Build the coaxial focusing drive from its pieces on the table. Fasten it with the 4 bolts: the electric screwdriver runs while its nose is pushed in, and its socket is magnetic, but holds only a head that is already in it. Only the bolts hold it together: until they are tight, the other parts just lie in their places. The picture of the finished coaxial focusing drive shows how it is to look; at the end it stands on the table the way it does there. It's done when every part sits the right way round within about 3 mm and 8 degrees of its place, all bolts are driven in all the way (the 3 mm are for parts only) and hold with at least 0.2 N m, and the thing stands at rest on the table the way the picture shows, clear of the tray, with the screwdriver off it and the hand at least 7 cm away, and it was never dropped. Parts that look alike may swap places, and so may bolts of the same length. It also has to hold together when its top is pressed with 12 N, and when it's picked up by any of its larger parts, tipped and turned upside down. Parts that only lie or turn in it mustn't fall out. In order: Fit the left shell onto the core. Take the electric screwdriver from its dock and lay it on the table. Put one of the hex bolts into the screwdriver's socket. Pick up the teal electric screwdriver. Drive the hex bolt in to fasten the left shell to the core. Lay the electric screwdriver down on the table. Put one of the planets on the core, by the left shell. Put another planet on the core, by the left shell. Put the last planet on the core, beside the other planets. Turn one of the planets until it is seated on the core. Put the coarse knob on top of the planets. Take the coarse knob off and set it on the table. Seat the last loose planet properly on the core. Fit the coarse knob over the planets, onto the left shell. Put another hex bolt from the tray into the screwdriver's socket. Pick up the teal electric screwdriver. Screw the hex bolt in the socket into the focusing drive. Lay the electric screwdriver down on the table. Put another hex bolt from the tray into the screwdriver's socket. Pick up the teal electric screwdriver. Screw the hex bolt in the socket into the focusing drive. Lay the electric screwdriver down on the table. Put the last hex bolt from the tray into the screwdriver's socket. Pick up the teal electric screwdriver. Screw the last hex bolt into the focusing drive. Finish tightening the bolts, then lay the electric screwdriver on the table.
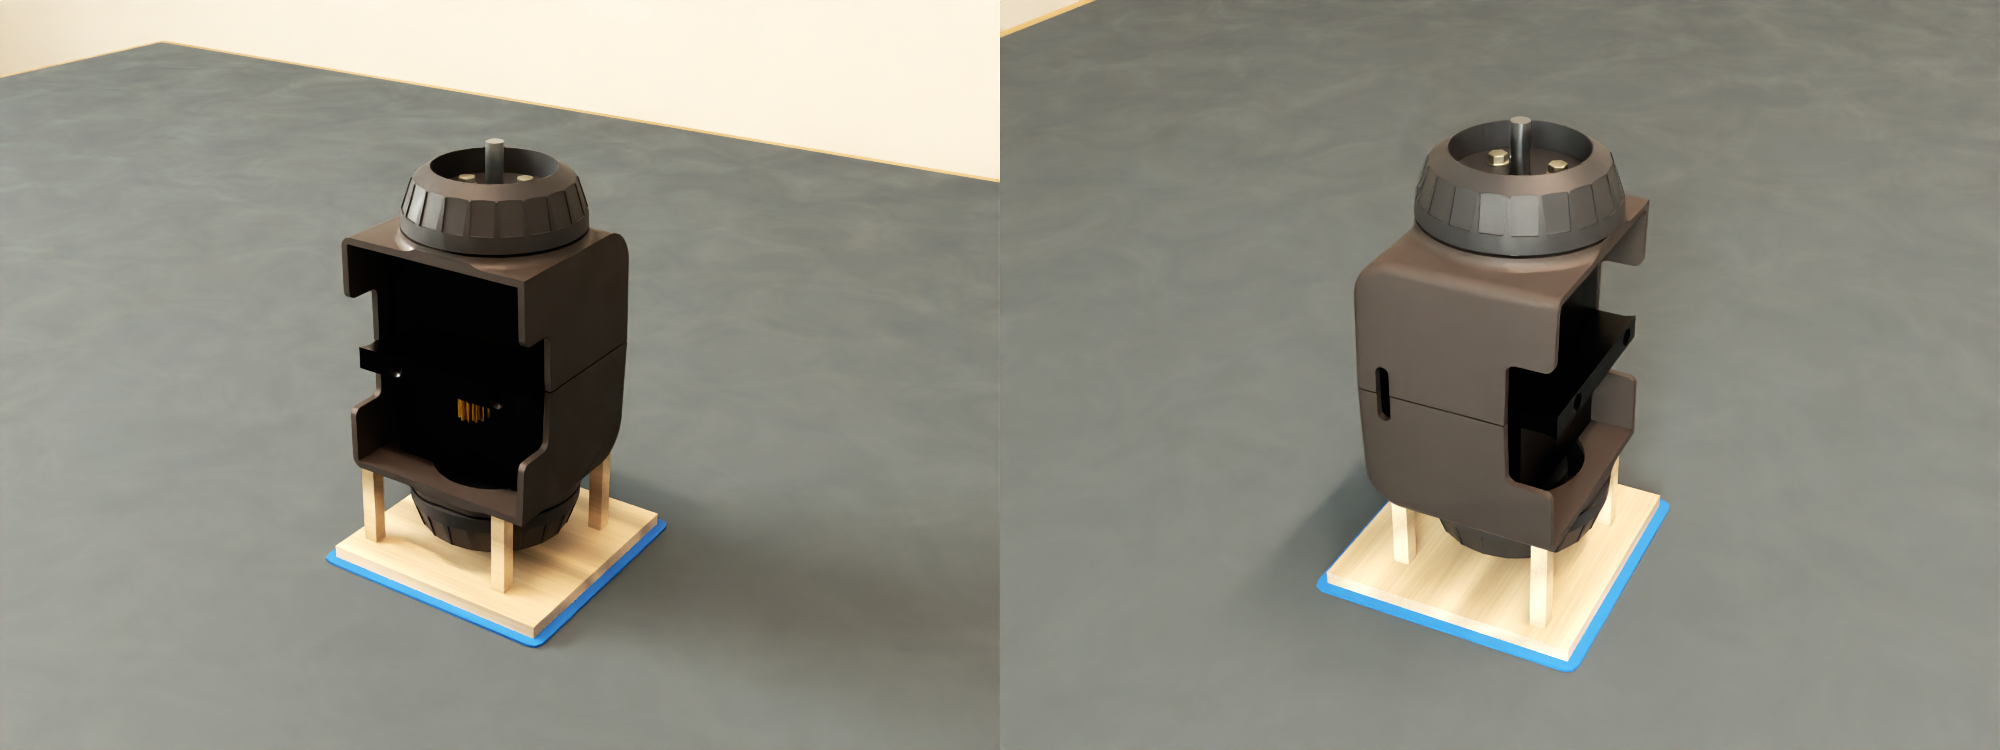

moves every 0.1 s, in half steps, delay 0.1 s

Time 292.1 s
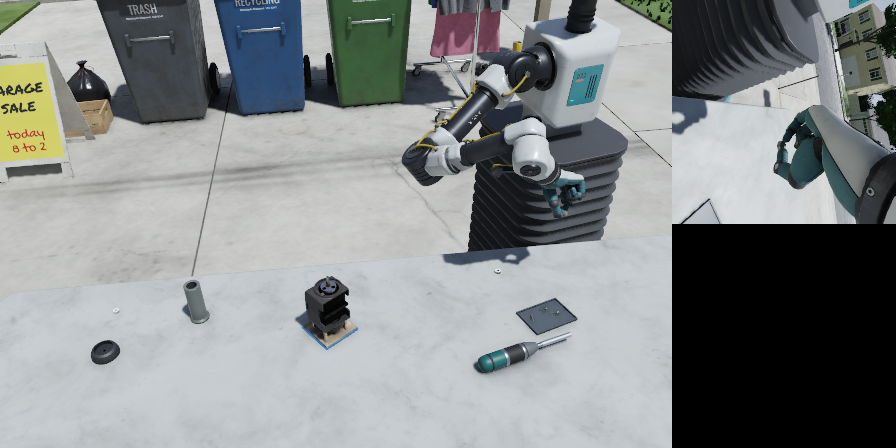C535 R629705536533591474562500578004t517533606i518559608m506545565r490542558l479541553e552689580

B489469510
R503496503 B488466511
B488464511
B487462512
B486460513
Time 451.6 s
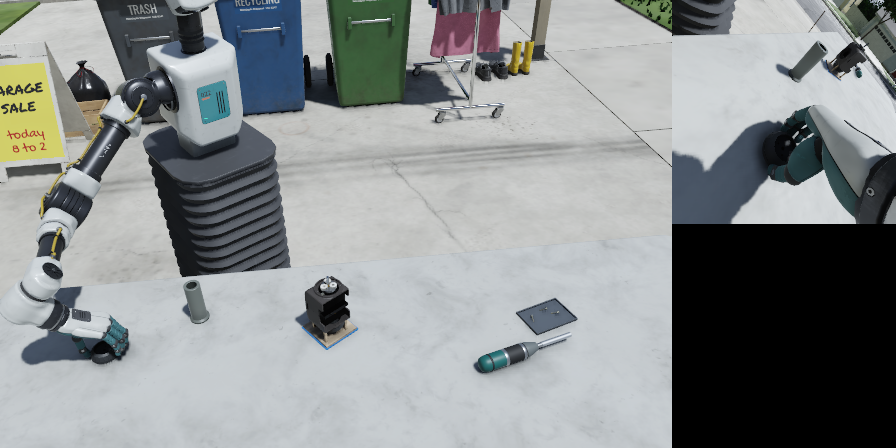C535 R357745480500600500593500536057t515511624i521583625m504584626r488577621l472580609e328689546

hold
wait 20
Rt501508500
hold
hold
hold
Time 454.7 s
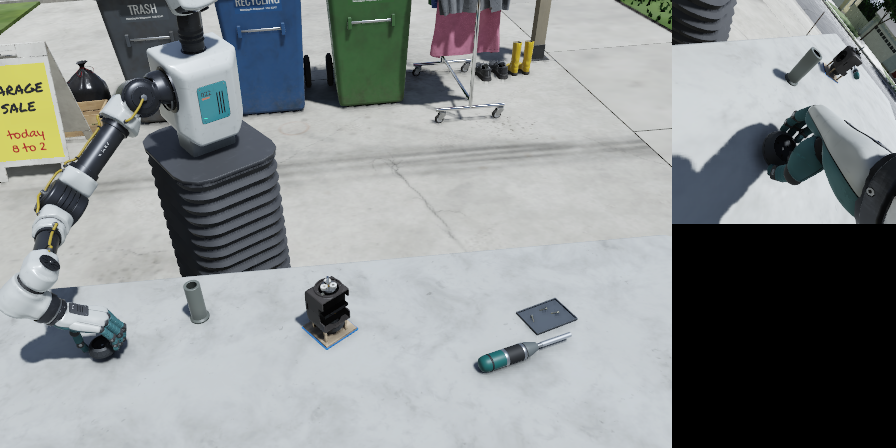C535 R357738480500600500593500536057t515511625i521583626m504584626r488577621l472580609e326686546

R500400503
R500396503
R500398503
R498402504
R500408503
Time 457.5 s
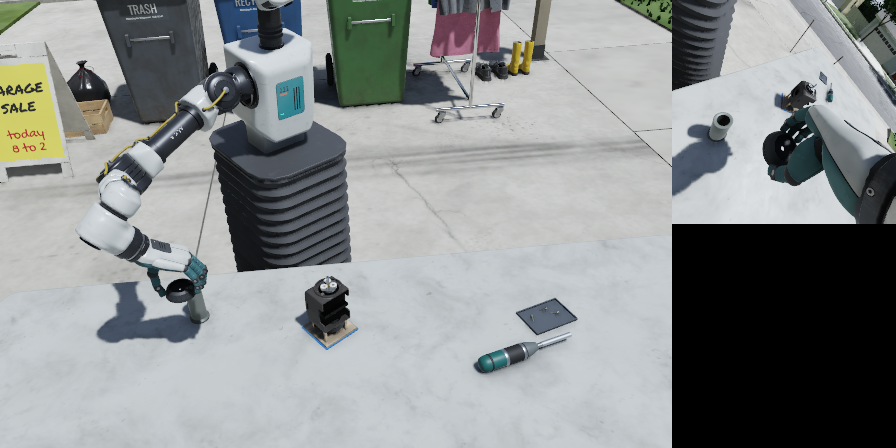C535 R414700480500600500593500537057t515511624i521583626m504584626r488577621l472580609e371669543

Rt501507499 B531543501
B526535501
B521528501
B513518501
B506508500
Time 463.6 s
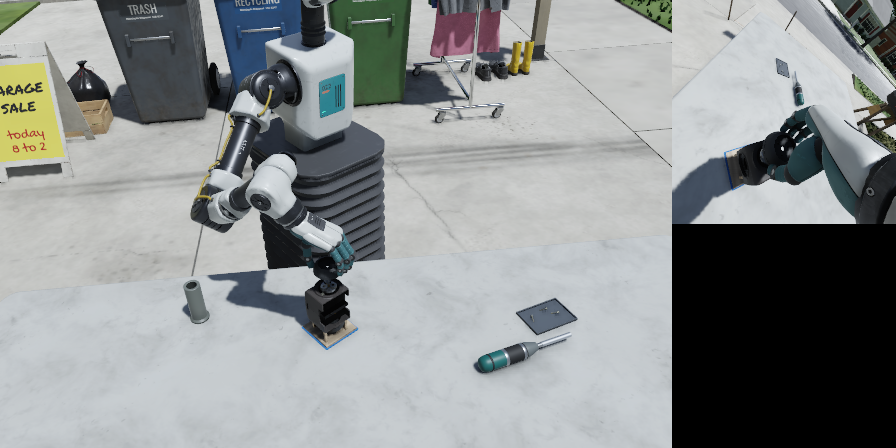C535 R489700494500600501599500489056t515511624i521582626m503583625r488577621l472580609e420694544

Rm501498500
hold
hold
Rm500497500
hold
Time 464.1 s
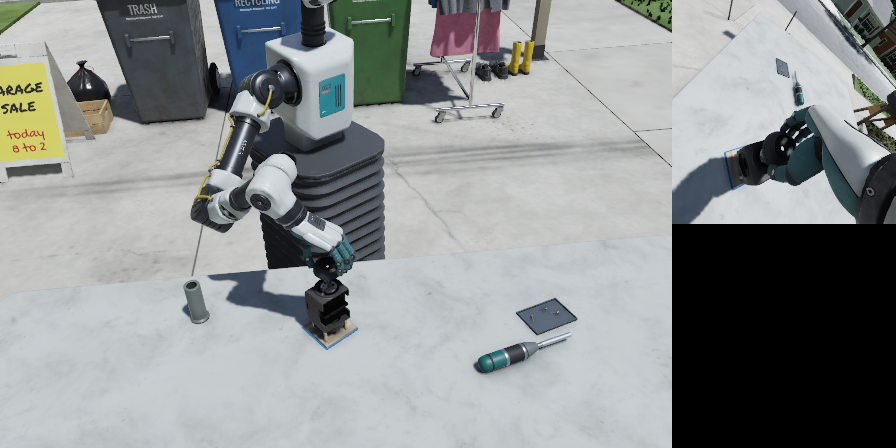C535 R489700494500600501599500489057t515511624i521582626m504583625r488577621l472580609e420694544

hold
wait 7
R503494503
R501488504
R501478504
R500468503
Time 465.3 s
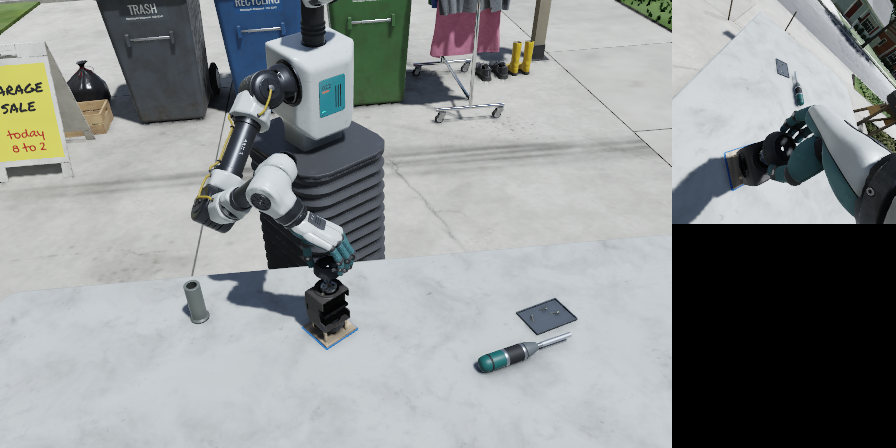C535 R489700494500600501599500489056t515511624i521582626m504583626r488577621l472580609e421694544

R501462501
R501466501
R501474504
hold
hold
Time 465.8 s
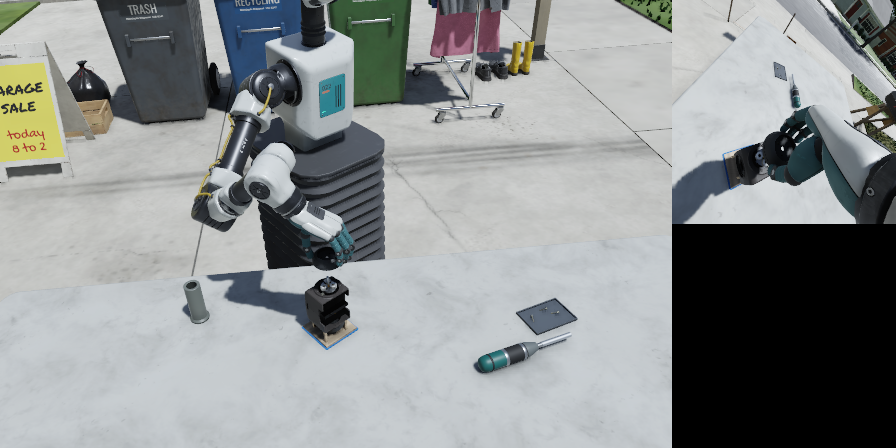C535 R489693494500600501599500489056t515511624i521582626m504583626r488577621l472580609e422691541

hold
R501496501
hold
hold
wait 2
B499504496
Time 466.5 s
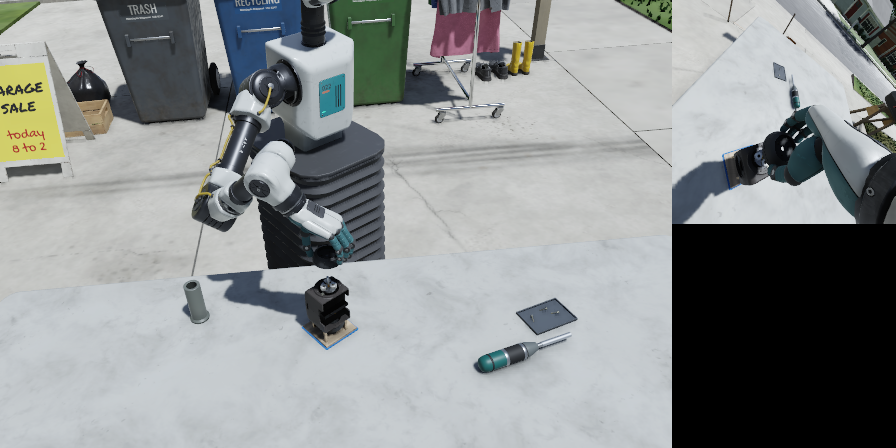C535 R489693494500600501599500489056t515511624i521582626m504583626r488577621l472580609e422691541

B498514485
B495529469
B494543454
B493553445
B493556441
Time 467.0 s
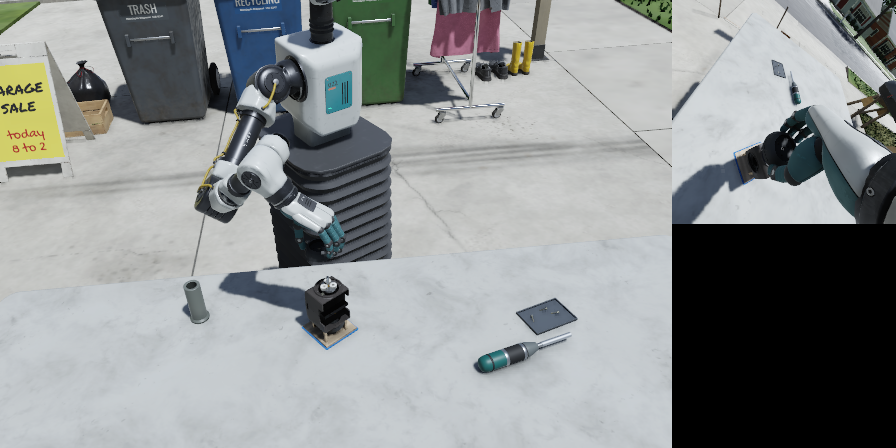C535 R484693503500600501598500479056t515511624i521582626m504583626r488577621l472580609e422691553

B492551445
Rt501507500 B494542455
B496529469
B498513486
hold
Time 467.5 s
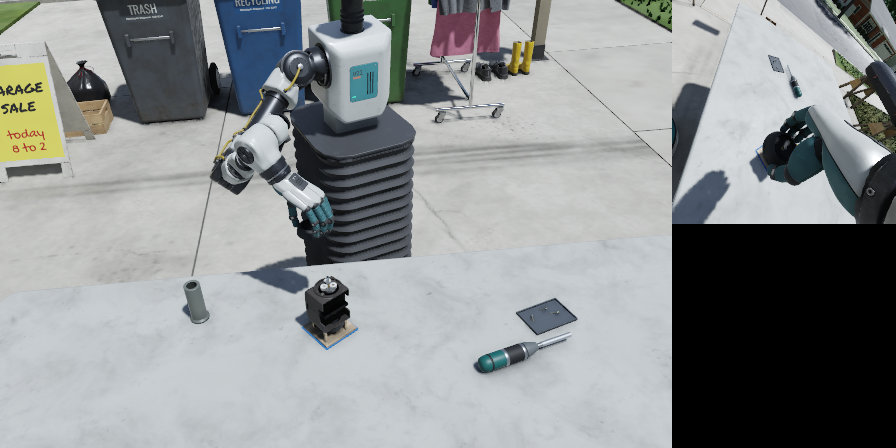C535 R479692519500600500593500464057t515511624i521582626m504583626r488577621l472580609e425691581

hold
hold
hold
hold
hold
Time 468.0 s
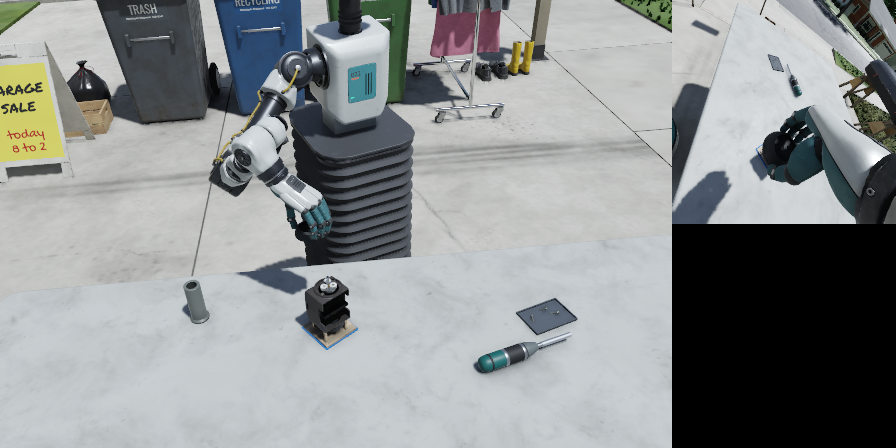C535 R479693518500600501593500464056t516511624i521582626m504583626r488577621l472580609e426691581

hold
R499498501
Rt500508499
hold
hold
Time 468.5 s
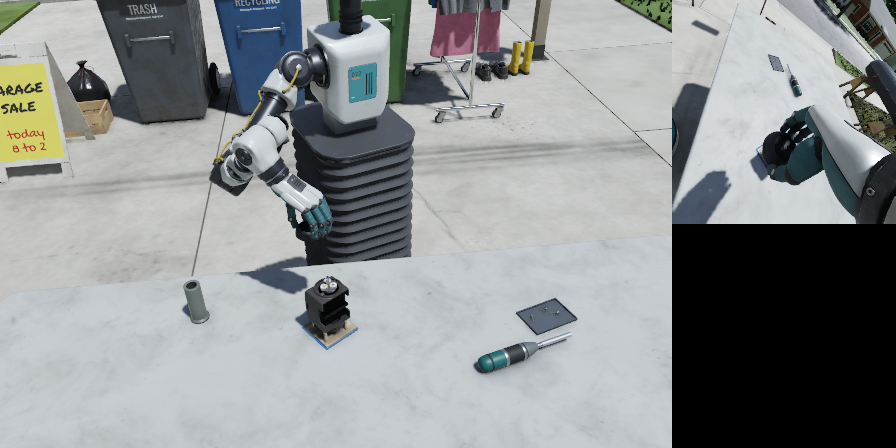C535 R479693519500600501593500464056t515512624i521582626m504583626r488577621l472580609e426691581

Rt500507500
hold
hold
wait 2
R503496500500504500500
R504496496500508500500
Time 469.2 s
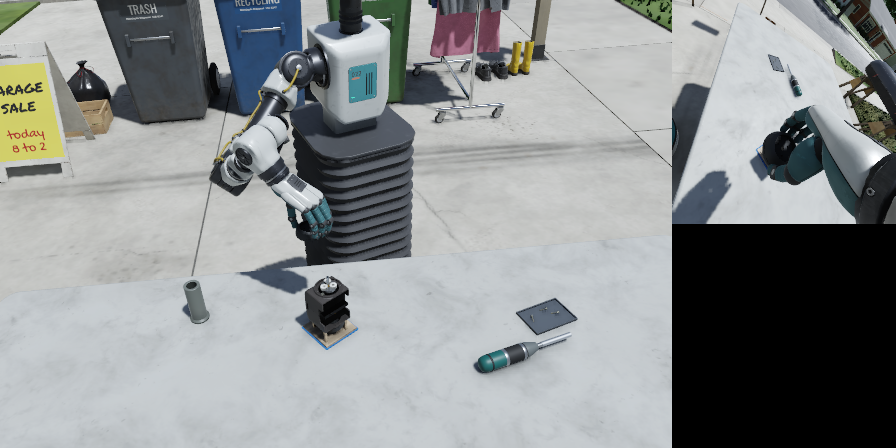C535 R479693519500600501593500464056t515511625i521582626m504583626r488577621l472580609e426691581

R507498490499518501500
R511500482499528501500
R514502477497536500500
R515502472497540500500
R515502472497540500500
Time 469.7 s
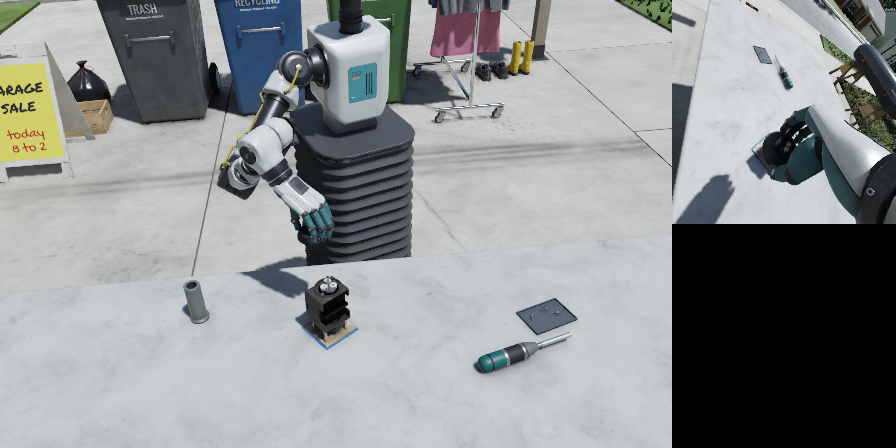C535 R480693515500600500586500449056t515511625i521582626m504583626r488577621l472580609e431695581

R515502472499542501500
R515502472499542501500
R515502472499544501500
R515500472497544503500
R514502471497542503500t499507499
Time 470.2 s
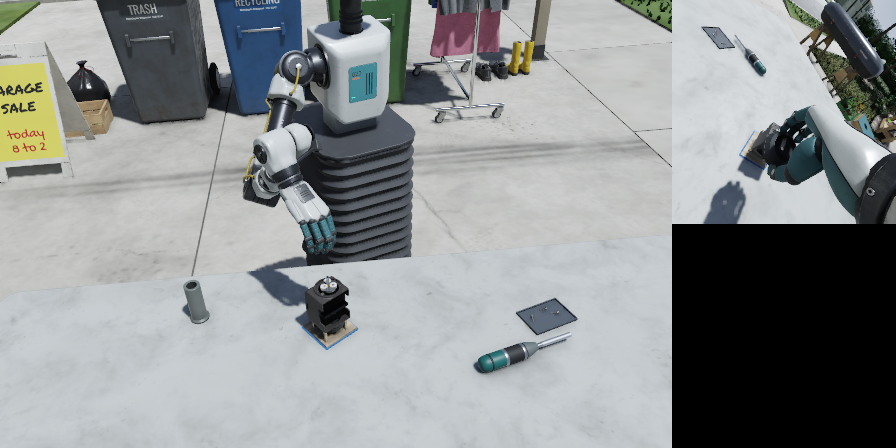C535 R483695508500600499564500423056t515511625i521582626m504583626r488577621l472580609e447702579

R515502469497542503500
R515502469499542501500
R515502472497544500500t501507500
R515502472496542501500m500497499
R514504471497542503500
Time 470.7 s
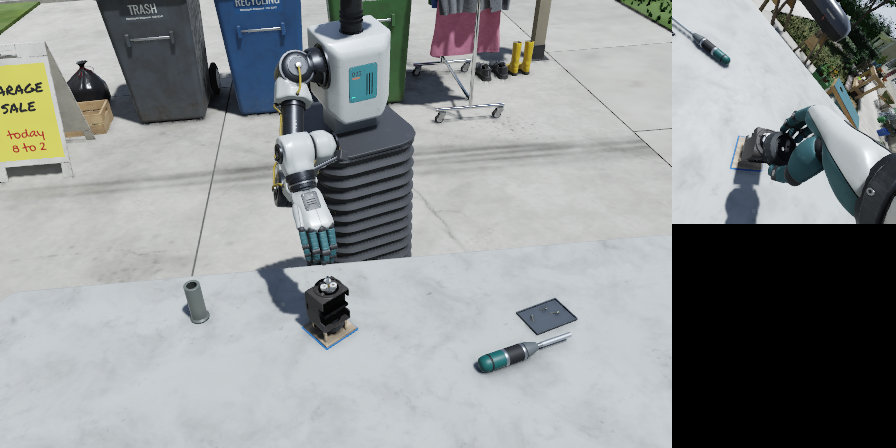C535 R487696500499600499533499406056t514511624i521582626m504583626r488577621l472580609e466704577

R514502471497542503500
R512502475499538501500
R512502481499532501500
R508506488499522501500
R505514493499512501500
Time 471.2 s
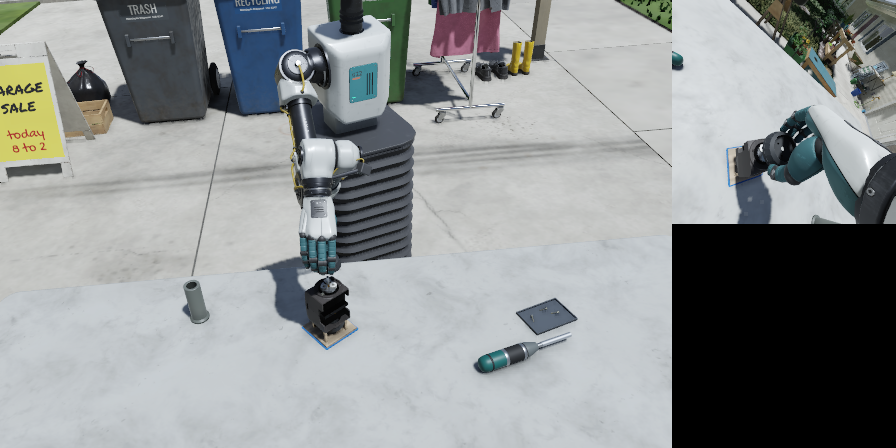C535 R490697493498600498501498400056t515511624i521582626m504583625r488577621l472580609e480702577

R503516497497506500500m500498500
R501510501
hold
Rt500508499i500494499m500497499r500499500l500499500
hold
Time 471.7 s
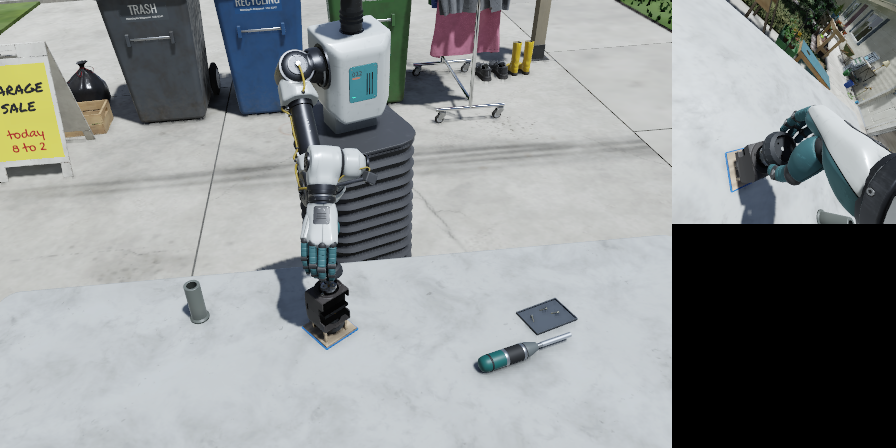C535 R490700492498600497495497400056t515511625i521582626m504583625r488577621l472580609e482703578

hold
Ri500495500
Rm501497500
hold
hold
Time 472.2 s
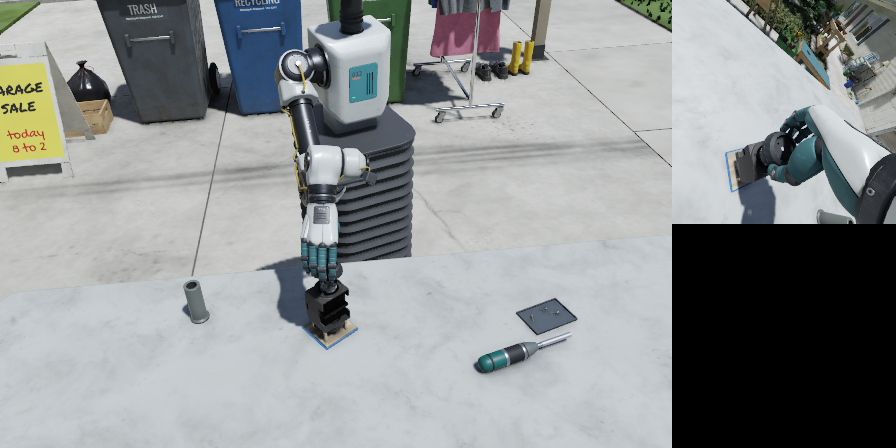C535 R490701492498600497495497400056t515511624i522582625m504583625r488577621l472579609e482703578

Rm500497500
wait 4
Rt501508500
hold
hold
hold
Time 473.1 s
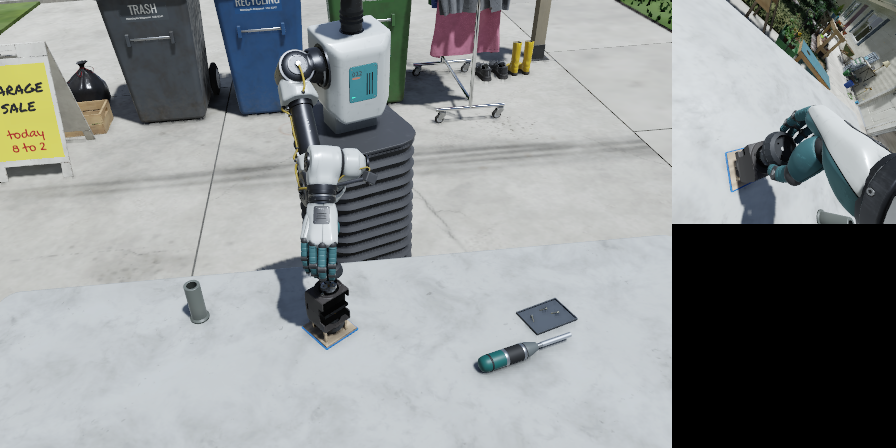C535 R490701492498600497495497400056t515511624i522582625m504583626r488577621l472579609e482703578

hold
hold
hold
hold
hold
hold
hold
hold
hold
hold
hold
hold
hold
hold
hold
hold
hold
hold
hold
hold
Ri499495500
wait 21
Ri500495499
hold
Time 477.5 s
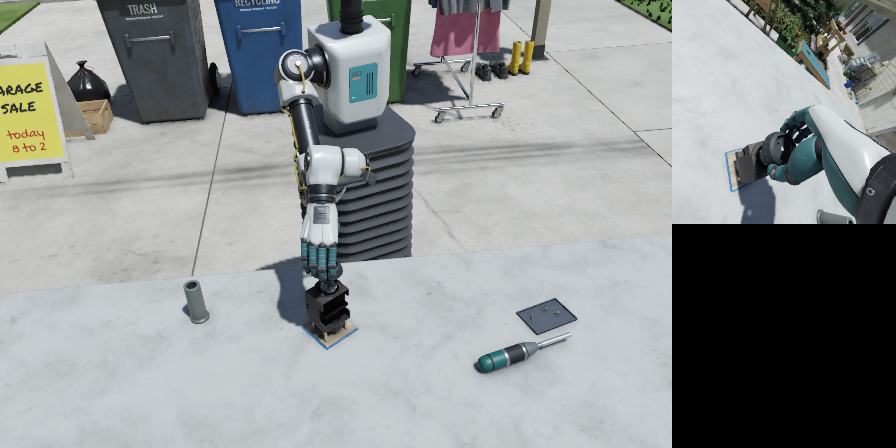C535 R490701492498600497495497400056t515511624i521582626m504583626r488577621l472579609e482703578

hold
hold
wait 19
R500502503503500500500
R499512501503502500500
R496518501
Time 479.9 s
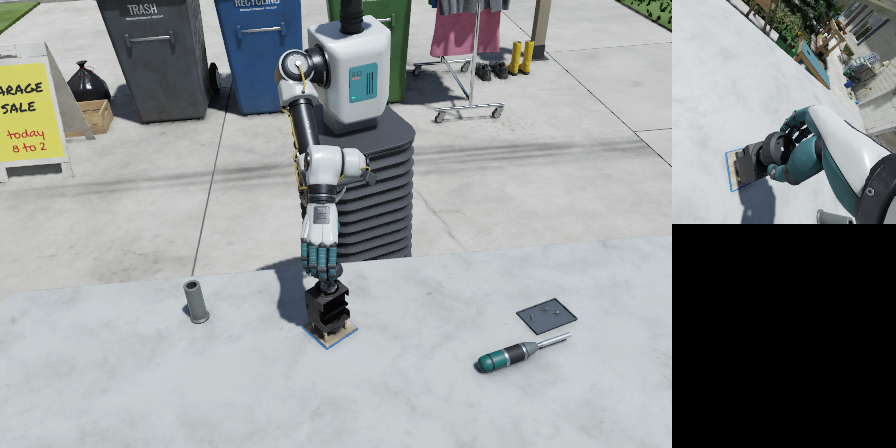C535 R490701492498600497495497400056t515511625i521582625m504583626r488577621l472579609e482703578

R497520503501502499500
R500516503
R503512503
R503508503
hold
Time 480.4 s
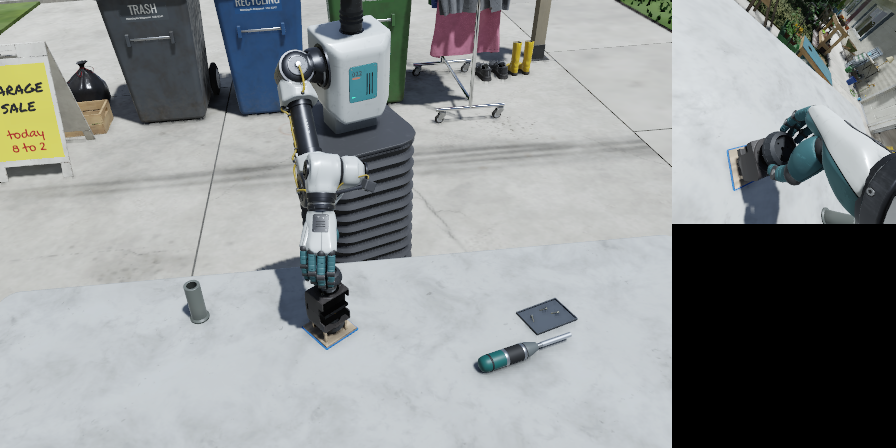C535 R489706492498600499494499400056t515511625i521582625m504583626r488577621l472579609e481705580

R500498503t500509499
hold
hold
Rt500508500
hold
hold
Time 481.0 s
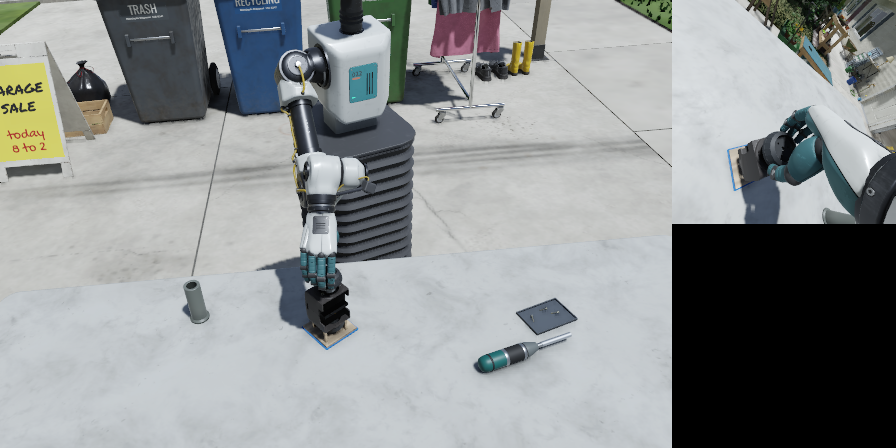C535 R489706492498600499494499400056t515511624i521582625m504583626r488577621l472579609e480705580

hold
R501498501
R501500501
R501500504497502500500
hold
R501498504
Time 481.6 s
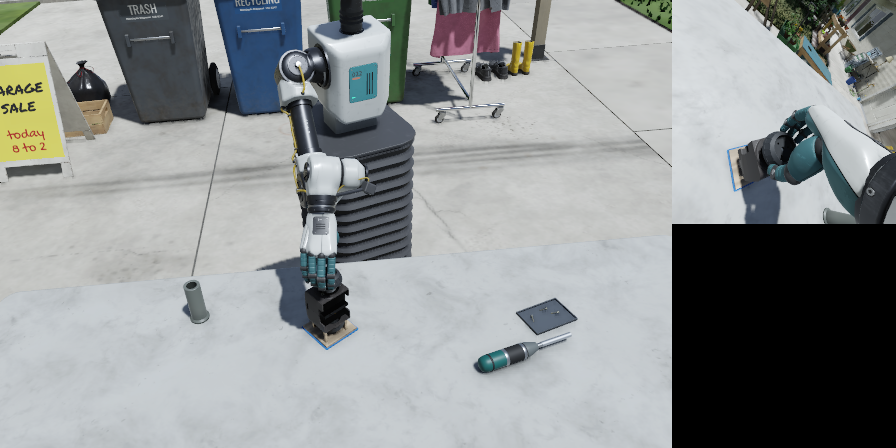C535 R489707492498600498493498400056t515511625i521582625m504583626r488577621l472579609e480705580

R500498500500500500500
R500500500
R503498500
R503498503
R501498504
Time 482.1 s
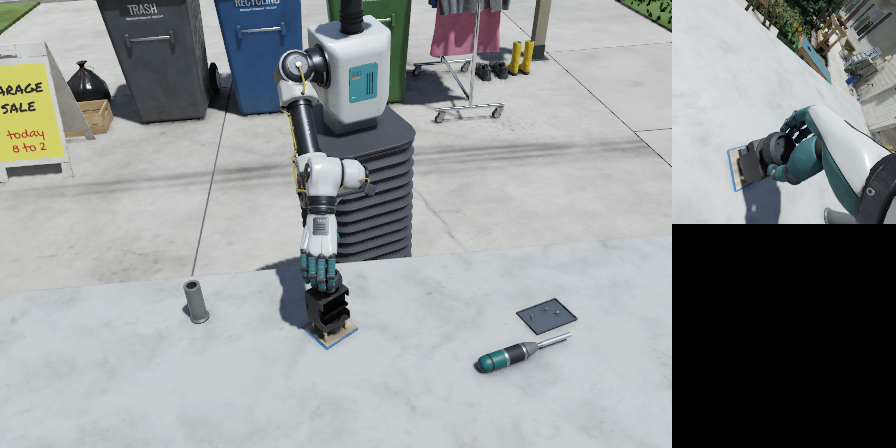C535 R489707492498600498493498400056t515511625i521581625m504583626r488577621l472579609e480706581

R500500503t501509499
R501500501
hold
R503502503
hold
R500504503
hold
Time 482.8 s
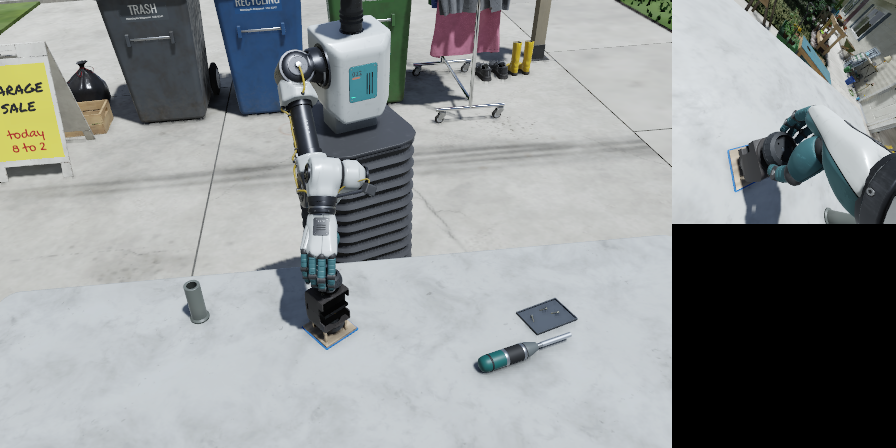C535 R489708492498600498493498400056t515511624i521582625m504583625r488577621l472579609e480706581

hold
R503496503
hold
hold
hold
hold
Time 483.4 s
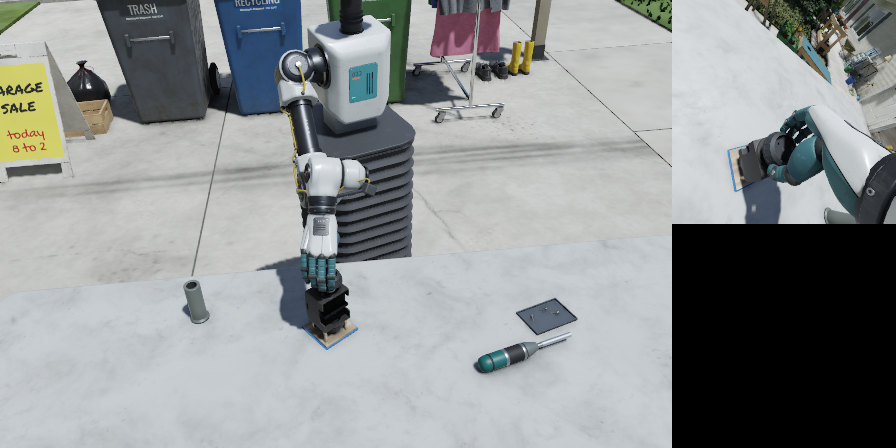C535 R489708492498600498493498400056t515511624i521581625m504583625r488577621l472579609e480706581

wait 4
Ri499495500
R500498503500498500500
hold
R501498504
R501500504
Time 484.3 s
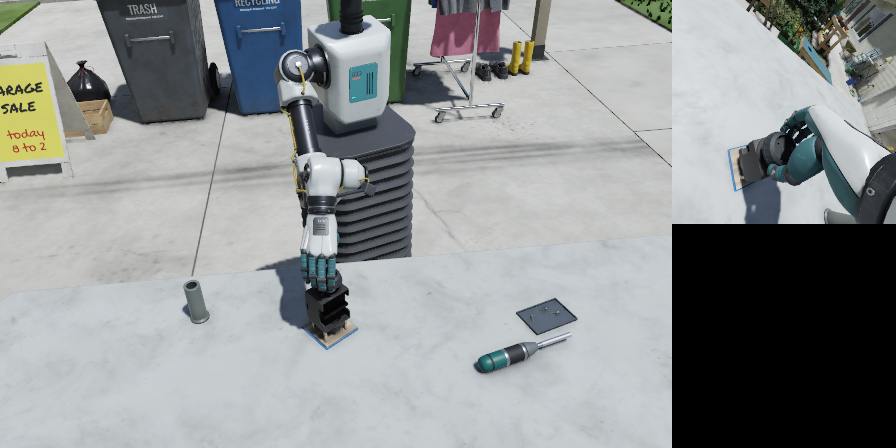C535 R489708492498600498494498400056t515511624i521582625m504583625r488577621l472579609e480706581

R500500503
hold
R503496503
R503498503
R501498504
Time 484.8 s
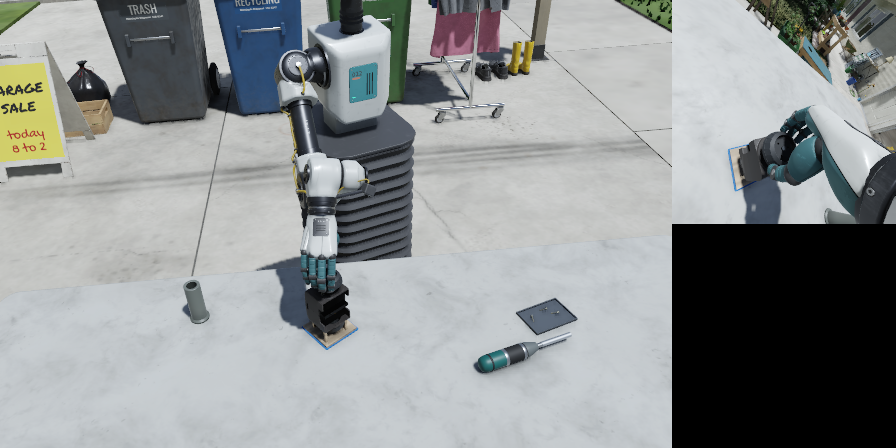C535 R490708492498600498494498400056t515512624i521582625m504583626r488577621l472579609e480706581

R500500503t500508500
Rm500496499
hold
hold
hold
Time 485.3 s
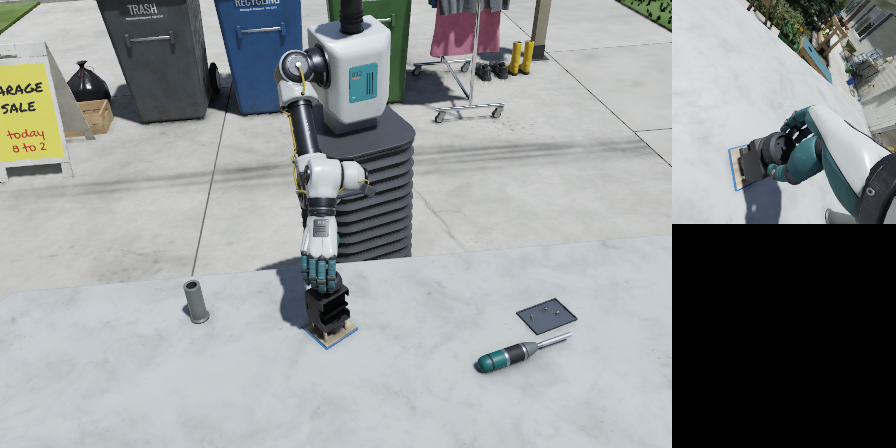C535 R489709492498600498494498400056t515512625i521582625m504583625r488577621l472579609e480706581

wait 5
R500498503
R501502501i500495500
R501504501
R501504501
R500502503
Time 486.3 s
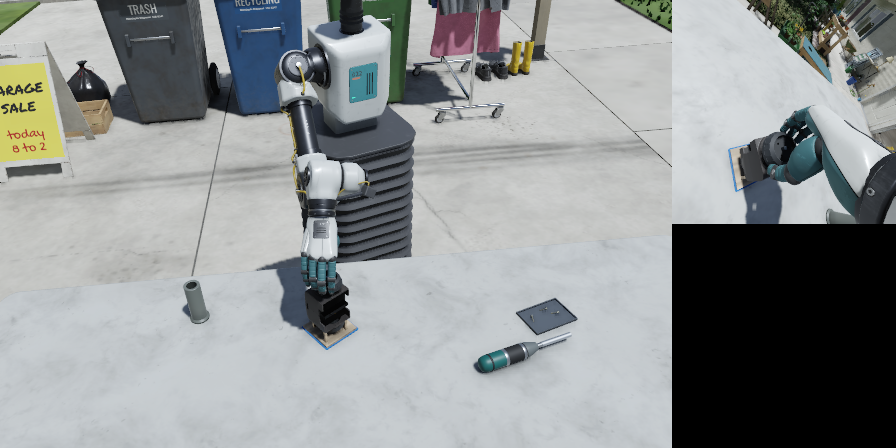C535 R489710492498600498494498400056t515512625i521581625m504583625r488577621l472579609e480707582

R500502503
hold
R501500501
hold
R501502501
R501496501t499508499i500495500r500499500l500498500
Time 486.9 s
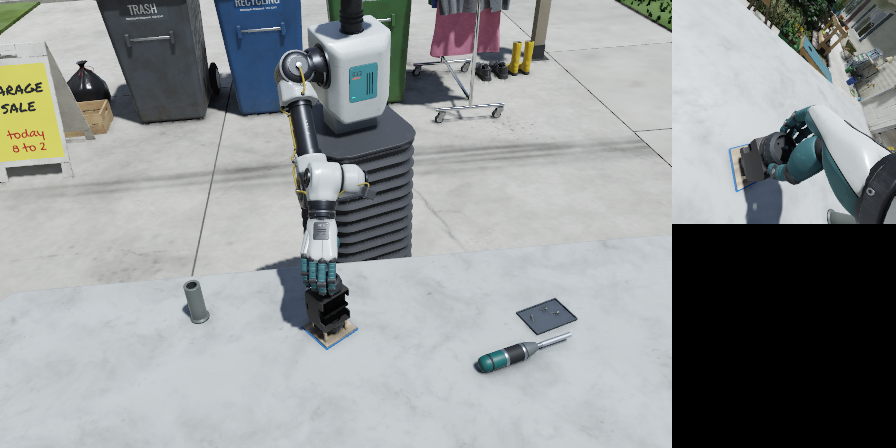C535 R489710492498600498494498400053t515513625i521580625m504582625r488577621l472579609e480707582

Rt500508499i500496500
Rt500508499i500496499m500496500r500497500l500497500
Ri500495499
hold
Ri500497500r500499500
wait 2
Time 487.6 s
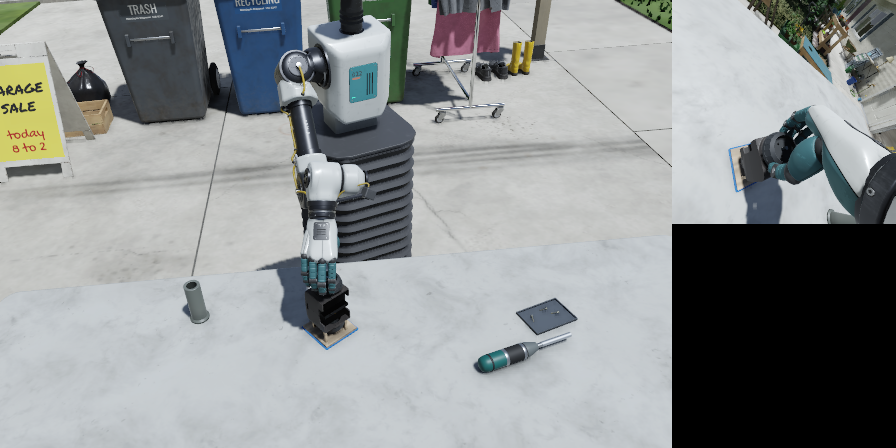C535 R489710492498600498494498400049t516515624i521578625m504580625r488575622l472575609e480707582

hold
hold
hold
R500496503
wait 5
R500498503
R501500504
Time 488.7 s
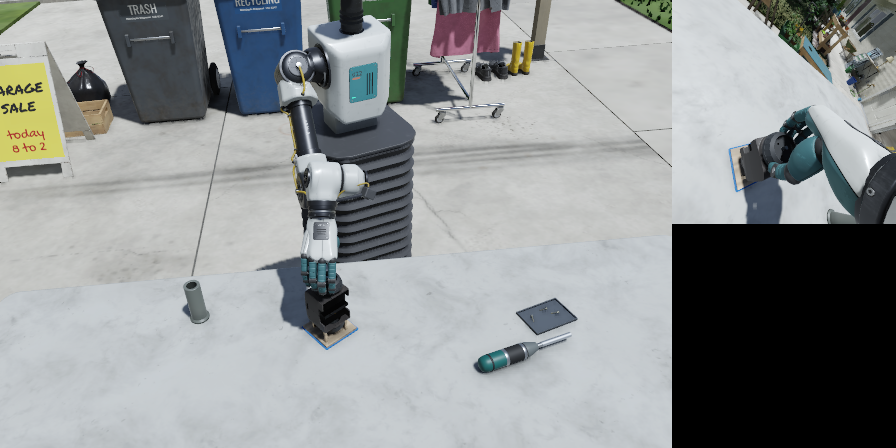C535 R489710492499600498494498400049t516515624i521578625m504580625r488575622l472575609e480707582

R501500504500494500500t499508499
R501500504500490500500
R500500503500488500500t500508499i499496499r500502500l500504500
R500500503500488500500r500499500l500499500
R501500501500488500500
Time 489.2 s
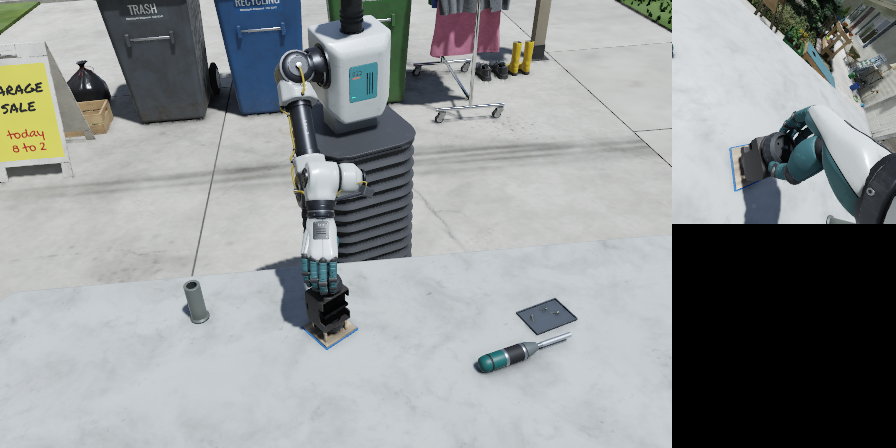C535 R489710492499600498500498400048t516516624i521577625m503580625r488575622l472577609e478707582

R500500503500488500500i500496500r500499500
R500500503500488500500r500499500
R500504503503490500500r500502500l500504500
R500508503503498500500m501497500r500499500l501500500
R499510501503506500500
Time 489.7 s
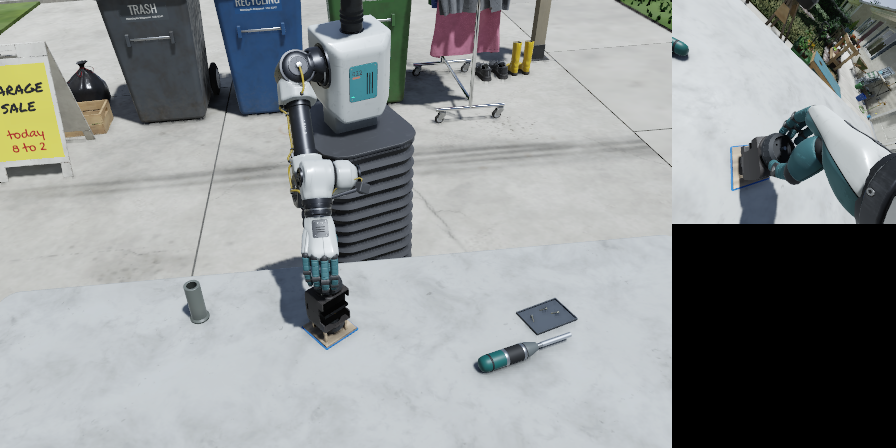C535 R490709492499600497508497400045t517517624i521576625m503579625r488575622l472577609e476707581

R500512503501510501500t499505500r500499500l500497500
R501510501501512501500t499504500i499498500
R500510503501512501500t499504500i499499500r500503500l500504500
R500508503501512499500t499504500r500499500l500499500
R500508503501512499500r500499500l500499500
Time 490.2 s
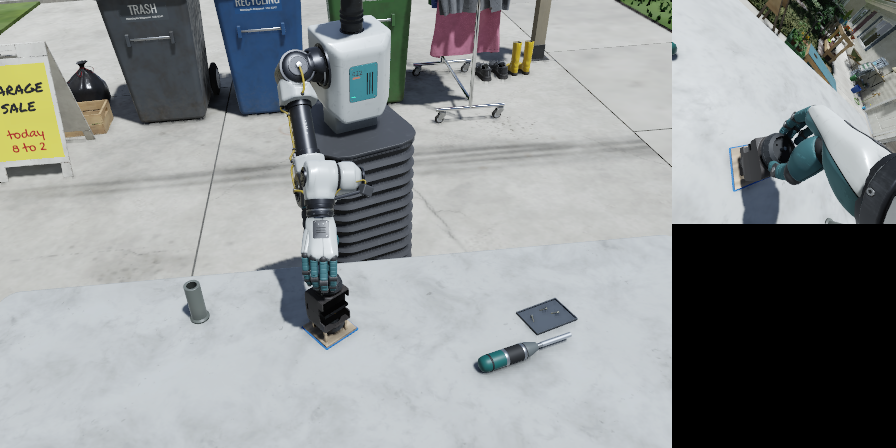C535 R489709492498600498500498400047t516516624i521576625m504579625r488575622l472576609e478707581

R500510503501512501500t499505500i500498500r500499500
R500508503501512501500r500499500
R500512503501512501500t499507500i500497500
R500510503501512499500m500497500
R500512503503510500500
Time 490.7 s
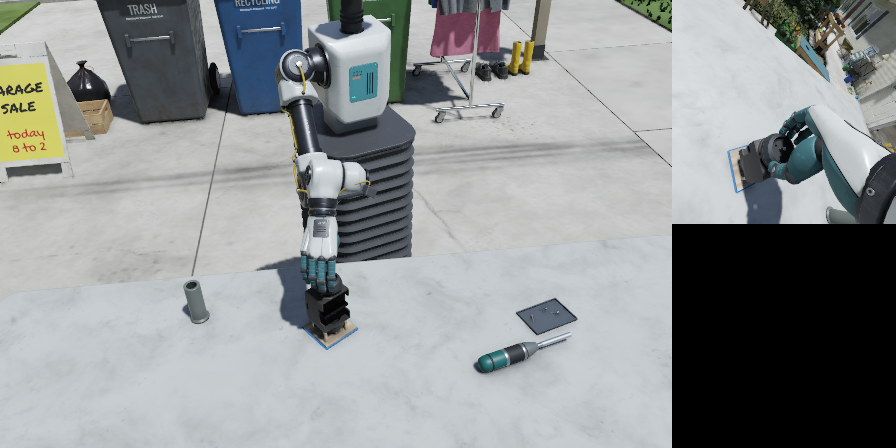C535 R489709492499600497490497401046t516516624i521576625m504578625r488573622l472574609e480706581

R500510503501510501500t500505500
R500512503501508501500t500504500i499499500m500498500r500502500l500501500
R501512504501500501500t499503500r500499500l500499500
R500510506503492500500r500499500
R500510506503488500500i500499500r500501500l500501500
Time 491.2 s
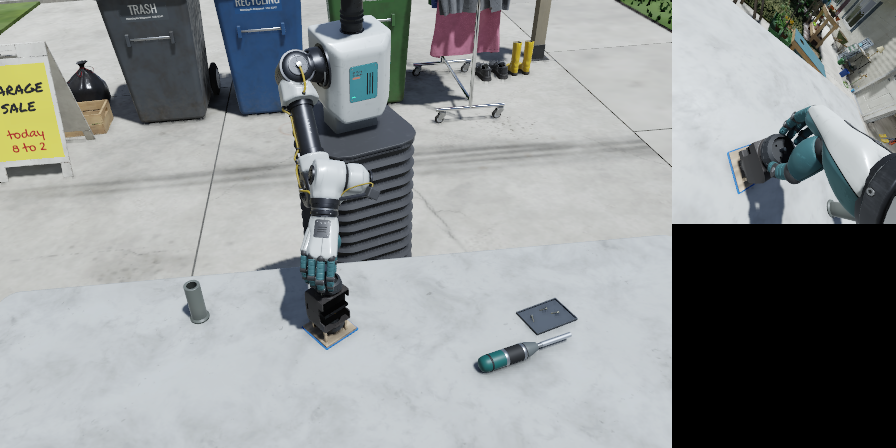C535 R490709492498600497486497401048t516515625i521577625m504579625r488573622l472574609e482706581

R498510504503490500500i500498500
R498508504500494500500t499504500r500499500l501500500
Rr500499500l500499500
hold
R501506504
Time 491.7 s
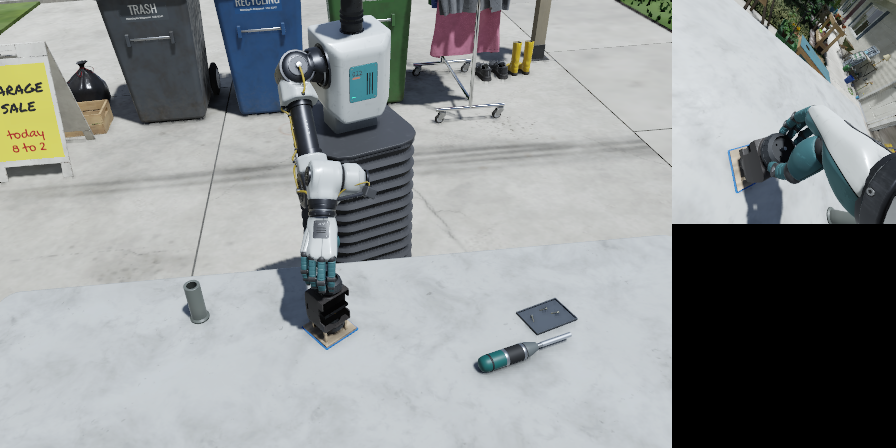C535 R489709492499600497492497400048t516515625i521577625m504579625r488573622l472574609e480707582

Rt498503500
hold
Ri500499500
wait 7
Rt499502500m500498500
Rt500501500m500499500
Rt500499500i500501500m500501500r500501500l500501500
R500504503t500497500i500503500m500503500r500503500l500503500
R500500503t500495500i500505500m500505500r500505500l500505500
R500492503t499491500i500510500m500509500r500513500l501513500
